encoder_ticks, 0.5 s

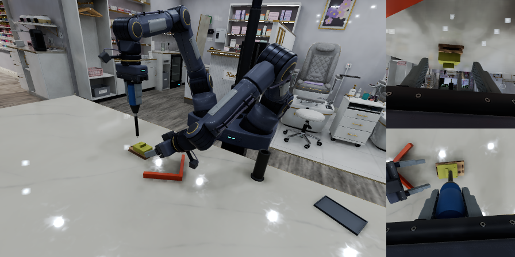R joints -16 31 -15 73 -10 78 9, 534 -215 985, 0 5 -100, -7 -100 -5, 37. L joints -12 62 2 80 51 45 61, 531 -116 811, -5 -82 -57, 100 -6 0, 74. Torso joints 431. Base. Camera 979 283 1192, -79 -44 -43, -52 85 8
1869,2398,1881,2877,1935,2935,2152,37,1911,2755,2066,2954,2628,2566,2738,74,431,0,0,2048

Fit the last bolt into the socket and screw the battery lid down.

1867,2417,1871,2910,1910,2888,2163,0,1788,2831,2034,2866,2600,2515,2853,74,431,0,0,2048
